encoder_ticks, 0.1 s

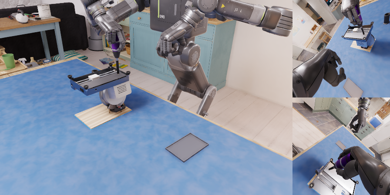R joints 67 9 -44 82 83 -97 -35, 449 33 314, -6 0 -100, -15 99 1, 27, tips 14 28 124, 25 70 125, 6 71 125, -10 43 56, -22 42 51. L joints 68 80 -54 121 90 -67 6, 401 297 322, 0 0 -100, -82 57 0, 3, tips 18 -33 106, 18 -60 108, 7 -43 74, -10 -40 66, -22 -39 59. Torso joints 342. Base. Camera 1058 834 621, -62 -62 -49, -71 70 0
2813,2153,1552,2985,2996,939,1651,27,14,28,124,25,70,125,6,71,125,-10,43,56,-22,42,51,2824,2955,1433,3426,3072,1287,2115,3,18,-33,106,18,-60,108,7,-43,74,-10,-40,66,-22,-39,59,342,0,0,2048

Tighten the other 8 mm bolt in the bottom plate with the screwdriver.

2797,2171,1552,3041,2945,975,1769,12,18,60,111,23,56,121,5,52,117,-10,43,56,-22,42,52,2824,2955,1433,3426,3073,1286,2115,3,17,-33,107,18,-60,108,6,-43,74,-10,-40,65,-21,-40,60,342,0,0,2048
